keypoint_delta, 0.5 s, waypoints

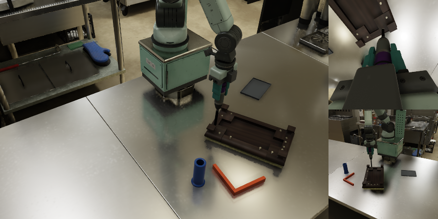R 203 682 884, 0 100 1, -73 0 -69, 33. Camera 882, 0 65 76, 100 0 0

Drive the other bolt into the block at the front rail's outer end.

R501500498493500494507500507
